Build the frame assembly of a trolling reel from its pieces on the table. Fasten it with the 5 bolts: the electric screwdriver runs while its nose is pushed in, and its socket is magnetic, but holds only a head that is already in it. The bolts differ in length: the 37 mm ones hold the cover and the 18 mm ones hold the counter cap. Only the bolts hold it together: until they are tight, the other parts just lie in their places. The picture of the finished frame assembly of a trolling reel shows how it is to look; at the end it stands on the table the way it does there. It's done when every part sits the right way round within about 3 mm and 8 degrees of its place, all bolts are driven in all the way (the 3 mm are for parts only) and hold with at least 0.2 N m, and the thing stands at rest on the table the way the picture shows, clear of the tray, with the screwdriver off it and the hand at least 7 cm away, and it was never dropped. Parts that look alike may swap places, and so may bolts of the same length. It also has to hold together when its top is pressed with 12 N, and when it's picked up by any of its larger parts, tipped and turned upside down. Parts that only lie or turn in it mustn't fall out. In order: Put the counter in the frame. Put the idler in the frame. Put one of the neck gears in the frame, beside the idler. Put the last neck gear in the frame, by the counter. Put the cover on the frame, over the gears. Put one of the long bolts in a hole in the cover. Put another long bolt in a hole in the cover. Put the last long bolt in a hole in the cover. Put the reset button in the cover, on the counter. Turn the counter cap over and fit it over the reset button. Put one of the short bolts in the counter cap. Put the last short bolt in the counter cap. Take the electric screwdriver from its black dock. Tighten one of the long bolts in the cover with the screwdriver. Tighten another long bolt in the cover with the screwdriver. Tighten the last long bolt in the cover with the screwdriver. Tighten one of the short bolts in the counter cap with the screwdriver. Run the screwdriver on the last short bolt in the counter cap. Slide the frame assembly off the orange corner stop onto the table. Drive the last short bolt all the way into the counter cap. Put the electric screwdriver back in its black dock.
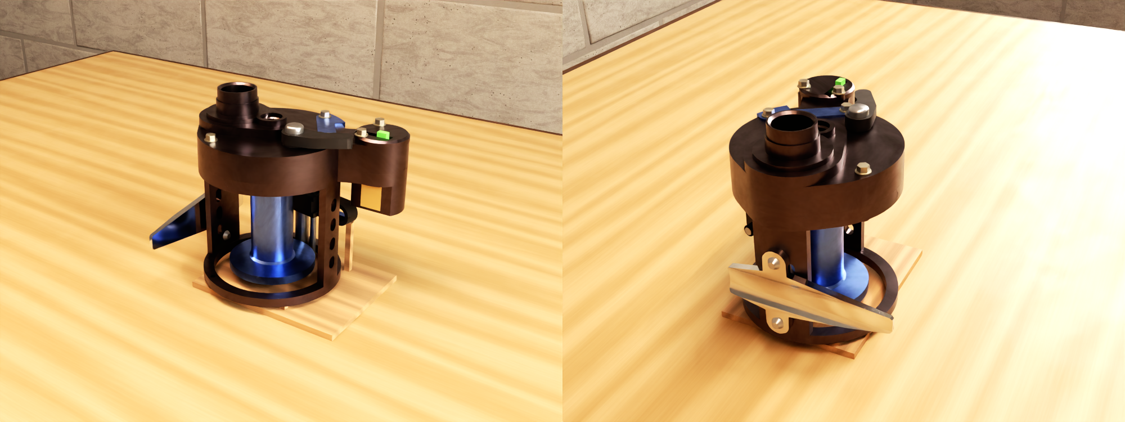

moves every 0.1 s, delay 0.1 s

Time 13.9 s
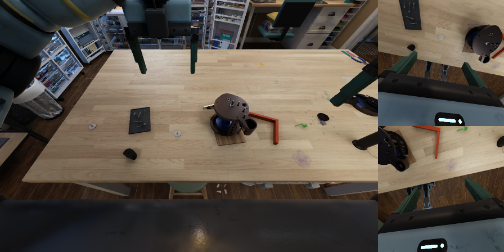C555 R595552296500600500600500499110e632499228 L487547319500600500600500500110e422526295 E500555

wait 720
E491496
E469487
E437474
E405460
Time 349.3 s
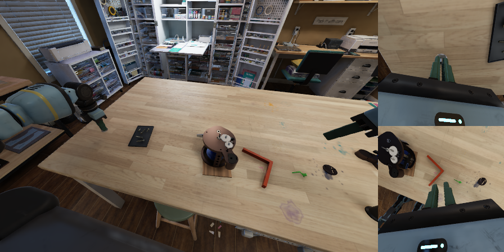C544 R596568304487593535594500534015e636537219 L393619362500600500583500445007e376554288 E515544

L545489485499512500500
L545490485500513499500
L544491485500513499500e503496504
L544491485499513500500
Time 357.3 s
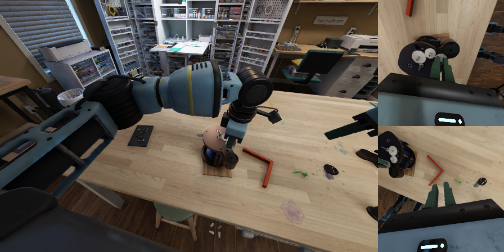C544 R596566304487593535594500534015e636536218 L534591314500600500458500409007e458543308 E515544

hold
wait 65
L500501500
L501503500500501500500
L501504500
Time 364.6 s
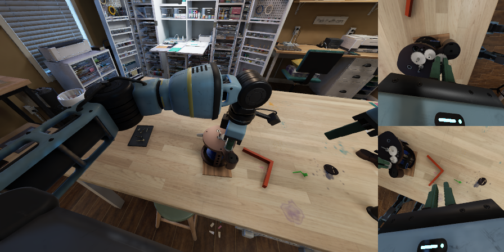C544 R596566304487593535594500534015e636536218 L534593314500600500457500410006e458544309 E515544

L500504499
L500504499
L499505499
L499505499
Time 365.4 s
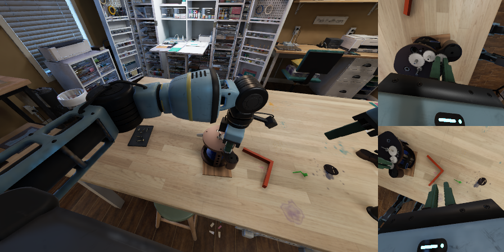C544 R596566304487593535594500534015e636536218 L534596314500600500462500408007e458546309 E515544

L499500499500504500500
L499500499500510500500
L499500499500511500500
hold
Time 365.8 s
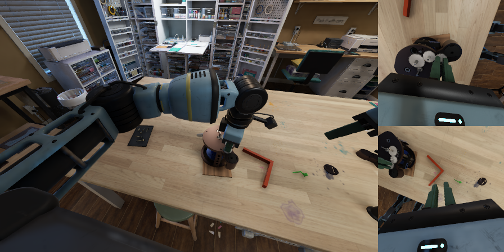C544 R596566304487593535594500534015e636536218 L534596314501600500453501412007e457546309 E515544

L500500499499497501500
L500501499499490501500
L500501499500488500500
L499501499500495500500
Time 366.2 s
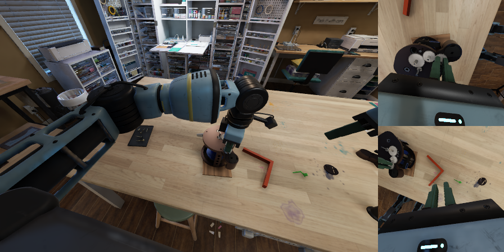C544 R596566304487593535594500534015e636536218 L534596314500600500462500407007e458547309 E515544

L499500500499504500500
L499500500499510500500
L500500500500511500500e500497499
L500501499
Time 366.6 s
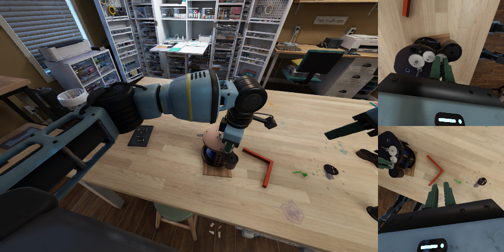C544 R596567304487593535594500534015e636537218 L534597314501600500452500412007e458547309 E515544

L500501499500496500500
L500502500500493500500
L500503500
L500502500
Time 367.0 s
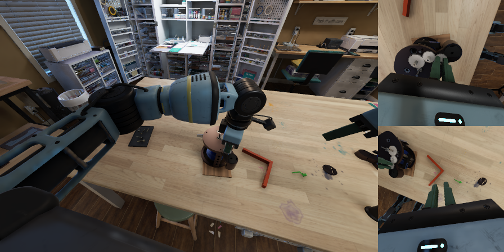C544 R596568304487593535594500534015e636537218 L534598314501600500457500410007e458548309 E515544

L500501500
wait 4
L500501500500500500515
L500501500500500500509
hold
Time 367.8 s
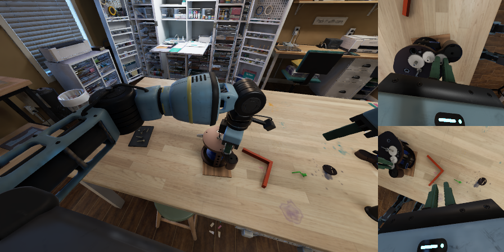C544 R596568304487593535594500534015e636537218 L534599314500600500457500410016e458548309 E515544

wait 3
L500497500
L500491500
L500483500
L500475500
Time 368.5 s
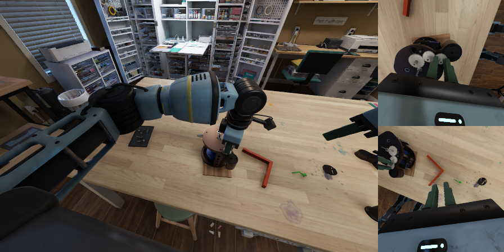C544 R596568304487593535594500534015e636537218 L534596314501600500457500410016e458546309 E515544

L500473500
L500478500
L500485500
L499493500
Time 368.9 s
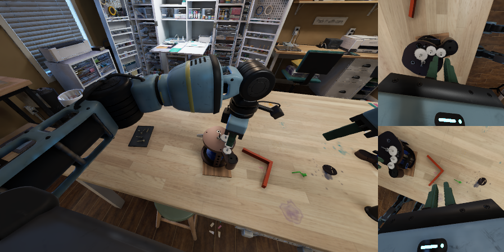C544 R596568304487593535594500534015e636537218 L534586314501600500457500410016e458542309 E515544

hold
L500500500
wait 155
E499499
E486497
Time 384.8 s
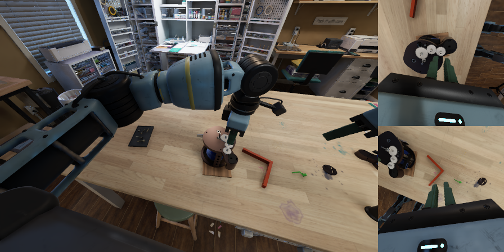C544 R596568304487593535594500534015e636537219 L534585314501600500457500410016e458541308 E514544

E460493
E427487
E395481
E372477
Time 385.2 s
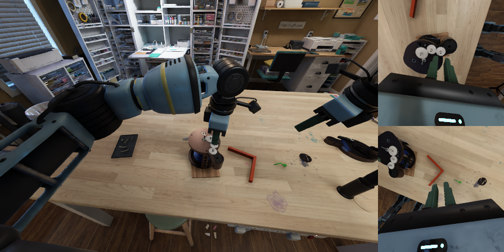C541 R572569326478593531582500557015e634538254 L510586320501600500482500402016e439543295 E500541

E362475
E365475
E380478
E408483
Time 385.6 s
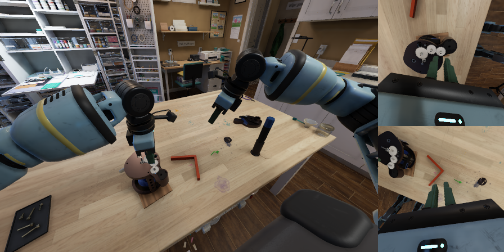C535 R505572349465593513537500593015e596541323 L456589310500600500539500408016e410545249 E466535

E443490
hold
hold
hold
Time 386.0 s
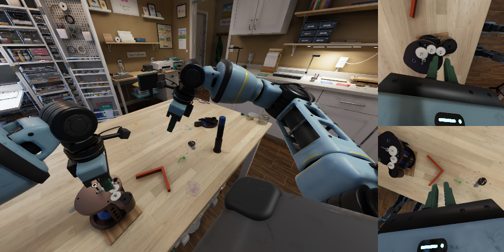C533 R480572348463593506518500598015e575542340 L441589300500600500556500417016e407546232 E455533

hold
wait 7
L497499497500498500500
L490497491501495500500e489496489
L481495483503491500500
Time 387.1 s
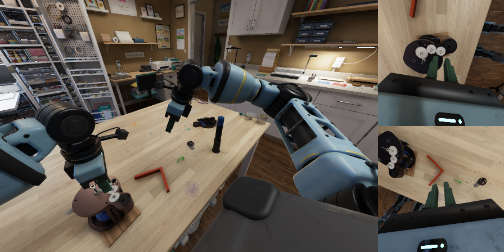C533 R480572348463593506518500598015e575542340 L439589298500600501558500419016e405545229 E455533

L473492475505487500500
L469490471506484500500
L467491469505483499500
L466491468505483499500e475498456
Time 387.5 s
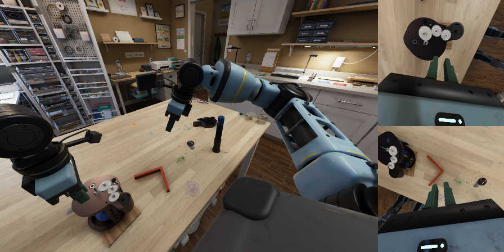C533 R480572348463593506518500598015e575541340 L428585287499600509574506433016e393545213 E455533

L466491467505483499500
L466492467506483499500
L466493467506483498500
L466491468506483498500e487500452
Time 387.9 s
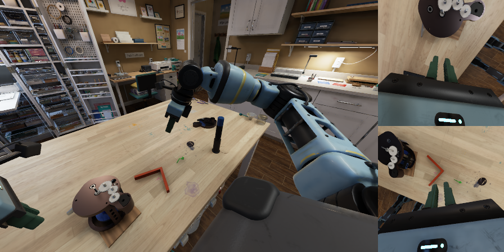C533 R480573348463593506518500598015e575542340 L411582271497598518590510458016e384546192 E455533

L465491468505483498500
L465489468506484497500
L464489468506484497500
L465492468506483496500
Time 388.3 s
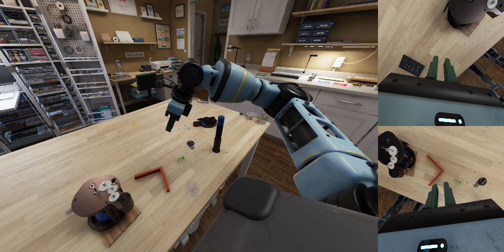C533 R480571348463593506518500598015e575541340 L395576257496596527598509483016e381546171 E455533

L465492469506483496500e503500455
L466491471506484496500
L468491472506485496500
L473494475505487496500
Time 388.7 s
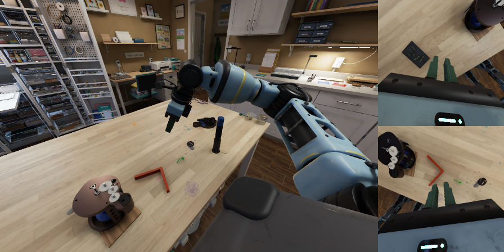C533 R480573348463593506518500598015e575542340 L382574246494594533600504506016e383548153 E455533

L480494481504491498500
L488497489502495499500
L495498495
L499499499500499500500
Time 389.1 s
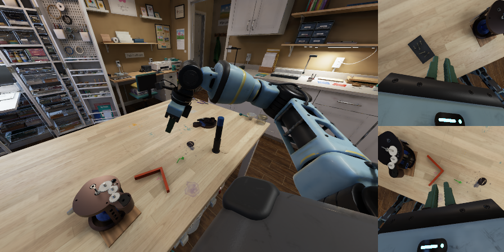C533 R480573348463593506518500598015e575542340 L374572239493592538598500518016e384548147 E455533

hold
hold
hold
hold
B500498500
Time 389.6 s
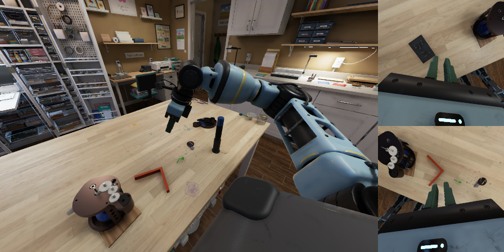C533 R480573348463593506518500598015e575542340 L374572238493592537598500518016e384548147 E455533

B500493500
B500487500
B500482500
L501500501 B500478500
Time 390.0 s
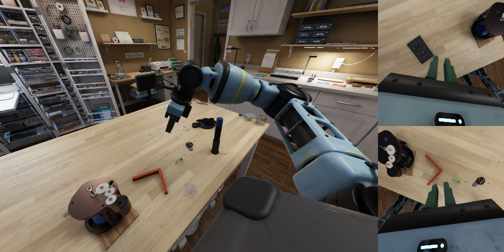C533 R480573348463593506518500598015e575542340 L374572239493592538598500518016e384548147 E455533

B500474500
B501470500
B501467500
B500465500
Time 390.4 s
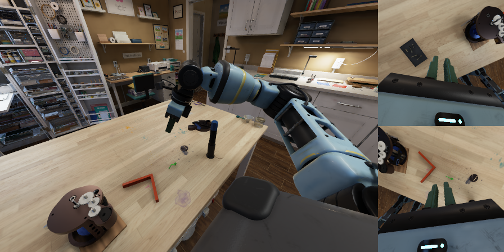C533 R480573348463593506518500598015e575542340 L374572238493592538598500518016e384548147 E455533

B500465500
B500465500
B501465500
B501466500
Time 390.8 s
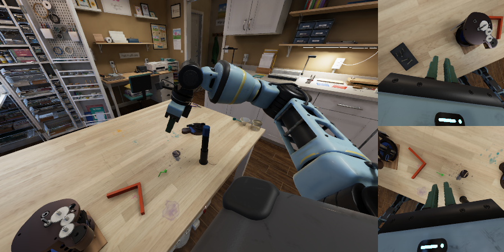C533 R480573348463593506518500598015e575542340 L374572238493592537598500518016e384548147 E455533

B500467500
B500470501
B500474501
B500479500
